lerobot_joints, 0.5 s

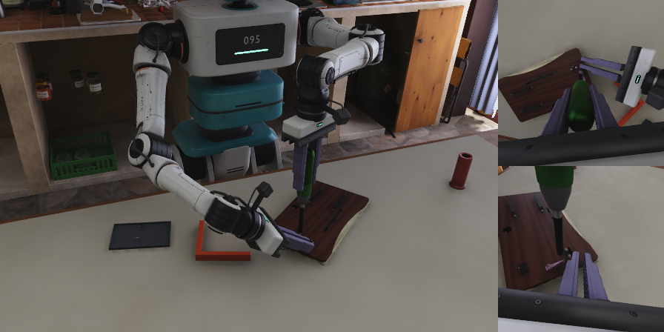R joints 46 19 -35 57 -91 77 -79, 563 -43 45, 0 81 -58, 100 0 0, 9. L joints 96 -1 -89 59 -85 94 80, 523 -37 199, 0 0 -100, 34 -94 0, 32. Torso joints 338. Base. Camera 1269 -531 774, -77 37 -52, 42 91 2
{"right_j1.pos": 45.5, "right_j2.pos": 18.5, "right_j3.pos": -35.3, "right_j4.pos": 57.5, "right_j5.pos": -90.5, "right_j6.pos": 77.3, "right_j7.pos": -78.8, "right_grip.pos": 7, "left_j1.pos": 96.3, "left_j2.pos": -1.3, "left_j3.pos": -89.2, "left_j4.pos": 58.7, "left_j5.pos": -84.8, "left_j6.pos": 93.8, "left_j7.pos": 80.3, "left_grip.pos": 25, "t1.pos": 338.1, "forward.pos": 0.0, "left.pos": 0.0, "turn_left.pos": 0.0}

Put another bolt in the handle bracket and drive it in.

{"right_j1.pos": 47.0, "right_j2.pos": 14.6, "right_j3.pos": -36.4, "right_j4.pos": 52.2, "right_j5.pos": -91.1, "right_j6.pos": 75.2, "right_j7.pos": -81.1, "right_grip.pos": 8, "left_j1.pos": 94.9, "left_j2.pos": -0.6, "left_j3.pos": -89.9, "left_j4.pos": 60.1, "left_j5.pos": -85.6, "left_j6.pos": 92.4, "left_j7.pos": 80.9, "left_grip.pos": 0, "t1.pos": 338.2, "forward.pos": 0.0, "left.pos": 0.1, "turn_left.pos": 0.0}
